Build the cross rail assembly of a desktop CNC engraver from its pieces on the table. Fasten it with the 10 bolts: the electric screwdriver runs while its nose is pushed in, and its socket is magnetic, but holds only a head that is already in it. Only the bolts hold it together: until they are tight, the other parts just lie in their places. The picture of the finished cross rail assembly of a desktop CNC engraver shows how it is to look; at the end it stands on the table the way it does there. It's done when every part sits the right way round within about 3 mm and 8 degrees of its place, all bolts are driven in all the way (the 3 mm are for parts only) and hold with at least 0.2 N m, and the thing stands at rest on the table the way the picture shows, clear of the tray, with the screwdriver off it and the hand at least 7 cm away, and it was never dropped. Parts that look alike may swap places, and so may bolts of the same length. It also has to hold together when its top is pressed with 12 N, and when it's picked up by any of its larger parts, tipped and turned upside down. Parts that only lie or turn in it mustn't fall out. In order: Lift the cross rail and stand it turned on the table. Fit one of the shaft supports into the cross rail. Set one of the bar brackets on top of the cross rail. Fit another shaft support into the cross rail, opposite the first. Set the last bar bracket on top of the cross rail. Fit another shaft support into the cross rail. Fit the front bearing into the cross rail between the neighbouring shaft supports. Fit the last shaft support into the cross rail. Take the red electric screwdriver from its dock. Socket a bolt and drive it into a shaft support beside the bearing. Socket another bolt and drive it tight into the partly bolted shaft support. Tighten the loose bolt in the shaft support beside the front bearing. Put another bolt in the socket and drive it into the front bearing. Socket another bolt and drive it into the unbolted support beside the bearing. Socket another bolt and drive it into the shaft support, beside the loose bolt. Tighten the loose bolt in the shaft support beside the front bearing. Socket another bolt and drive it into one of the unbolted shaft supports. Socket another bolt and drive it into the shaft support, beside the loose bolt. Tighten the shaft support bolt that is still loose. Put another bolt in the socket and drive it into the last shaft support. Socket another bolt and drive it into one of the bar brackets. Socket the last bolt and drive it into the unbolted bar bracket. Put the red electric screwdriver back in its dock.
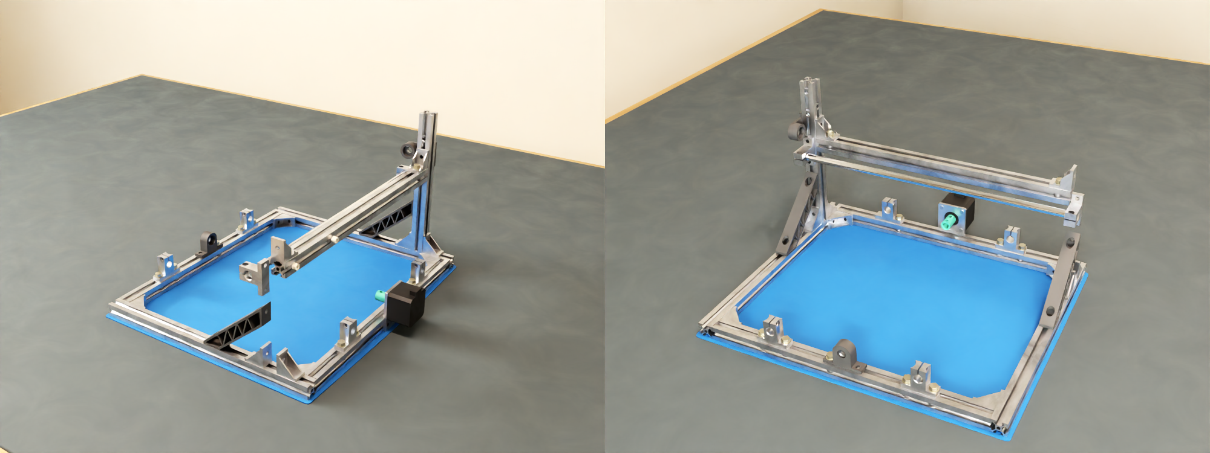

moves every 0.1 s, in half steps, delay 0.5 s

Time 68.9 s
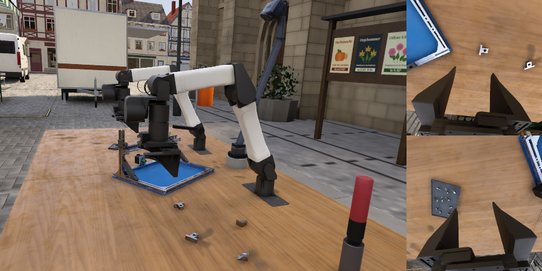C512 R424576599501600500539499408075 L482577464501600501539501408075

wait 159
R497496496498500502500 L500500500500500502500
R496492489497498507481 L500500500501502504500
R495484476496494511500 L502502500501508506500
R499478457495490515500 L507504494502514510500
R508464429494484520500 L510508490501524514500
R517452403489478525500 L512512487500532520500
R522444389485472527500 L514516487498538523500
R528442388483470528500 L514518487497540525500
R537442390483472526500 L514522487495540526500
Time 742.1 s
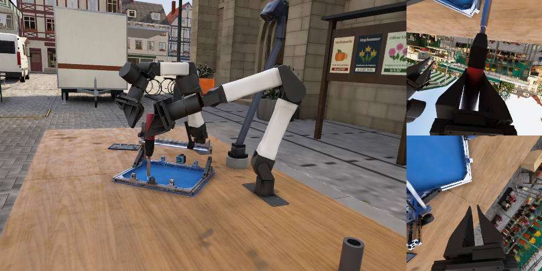C512 R439558526471582450480444420013 L456557496408540503499504400031

R559608490524494495500
R552594494522494498500
R536568495516496499500
R522546496
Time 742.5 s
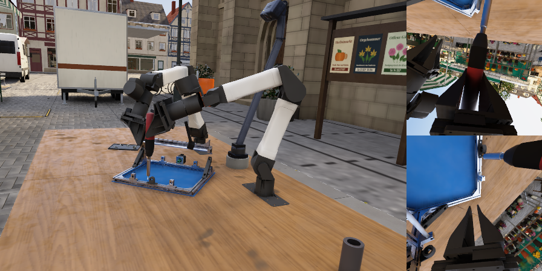C512 R447572519475587458482453414013 L456557496408540503499504400031

hold
R506522501
hold
hold
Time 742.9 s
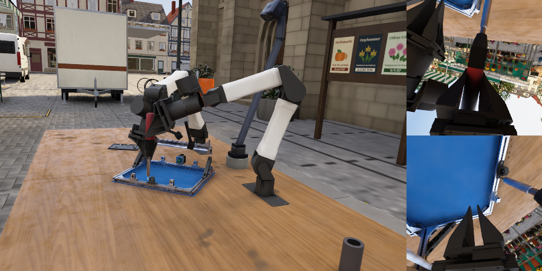C512 R457588517478592469486465407013 L456557496408540503499504400031

hold
hold
hold
hold
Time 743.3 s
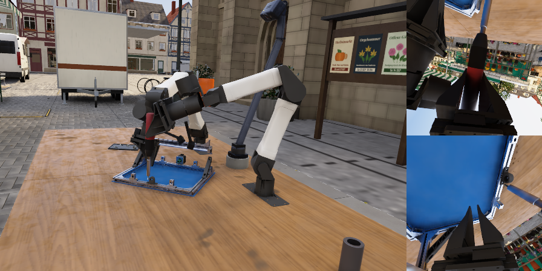C512 R458589517478593469486466407013 L456557496408540503499504400031

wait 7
L479450498
hold
hold
hold
hold
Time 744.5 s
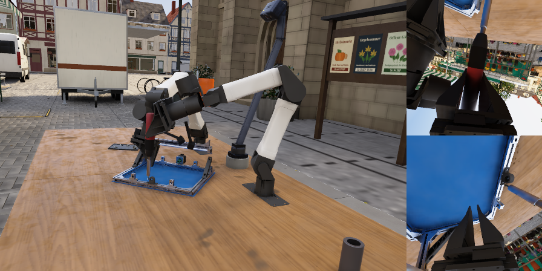C512 R458589517478593469486466407013 L456557496408540503499504400031

hold
hold
R500512502
R498504502500500500500 L478448500
R500500502 L478448500498500521500
hold
hold
R498500502
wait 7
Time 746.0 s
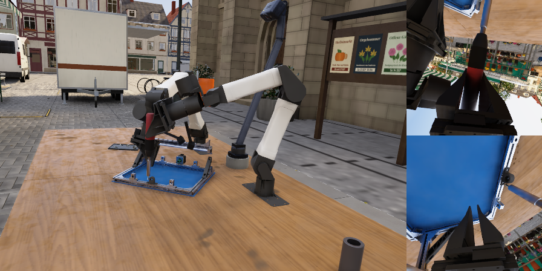C512 R458589517478593469486466407013 L456557497408540503499503400031

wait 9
L475452499500500520500
L475458499500500518500
L474462501499500516500
L473464499499500516500
L473464499499500516500
L474464501499500516500
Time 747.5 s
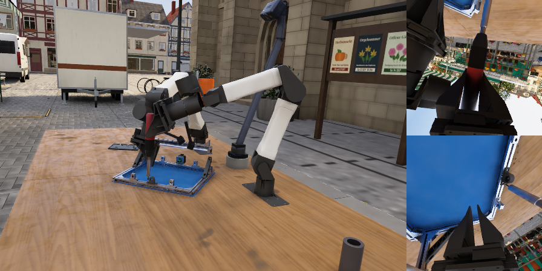C512 R458589517478593469486466407013 L456558496408540502499503400031

hold
hold
L475452499500500520500
hold
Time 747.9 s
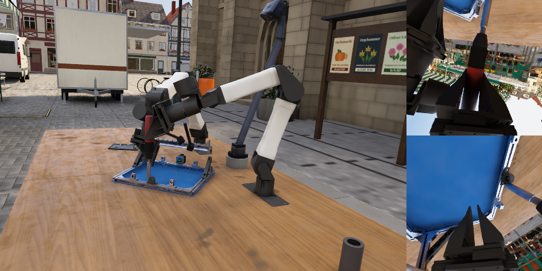C512 R458589517478593469486466407013 L456560497409542503499503400031

hold
hold
hold
hold
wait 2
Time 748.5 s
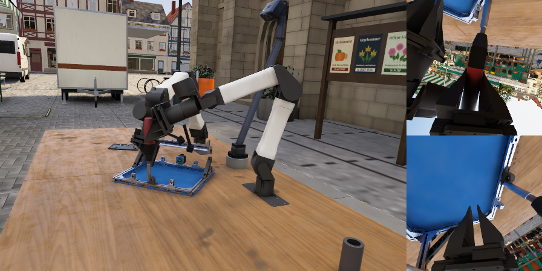C512 R458589517478593469486466407013 L456561497410544503499504400031

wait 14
L473446499500500522500
L471440500
L470438502501500524500
hold
L472444502
L474452501500500522500
L476454501
L478456500500500520500
L482464500499500516500
L485476499500500512500
L492490500500500508500
L499500504498500502500
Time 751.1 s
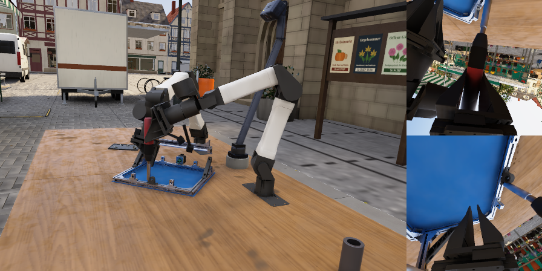C512 R458589517478593469486466407013 L455561497410543503499504400031

L500504502
hold
L500504500500500502500
hold
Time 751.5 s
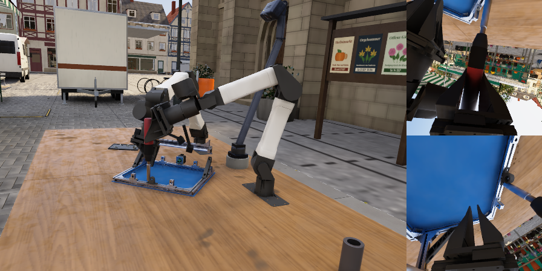C512 R458589517478593469486466407013 L455562497410544503499504400031

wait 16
L500504502500500500500
L504514501499500496500
L512528498500500490500
L528556496500500478500
L545592499499500464500
L567624499500500449500
L587652497499500437500
L594658499499500435500
L594658499499500435500
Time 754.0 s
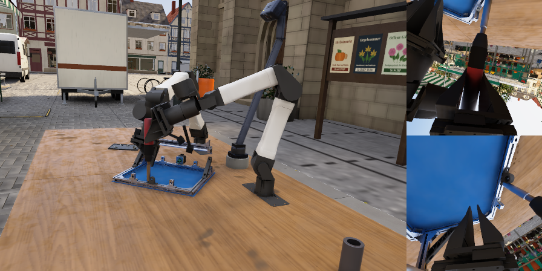C512 R458589517478593469486466407013 L456562497410544502499503400031

hold
hold
hold
hold
hold
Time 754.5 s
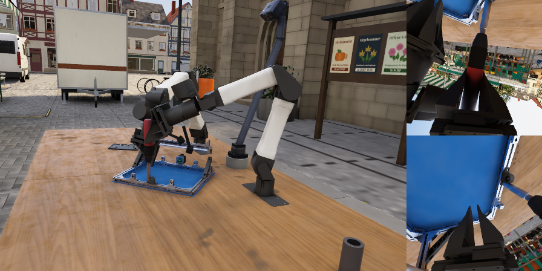C512 R458589517478593469486466407013 L456564497411545502499503400031

hold
hold
L594654499
hold
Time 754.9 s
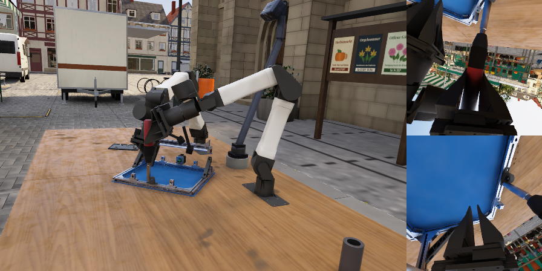C512 R458589517478593469486466407013 L456564497411545502499503400031

L591652498
L581638498500500441500
L569616498500500449500
L555598501499500457500
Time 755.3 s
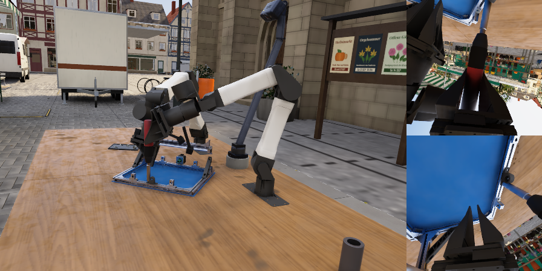C512 R458589517478593469486466407013 L456564497411545502499503400031

L541580500499500465500
L530558498501500475500
L518536498501500484500
L508514500500500492500
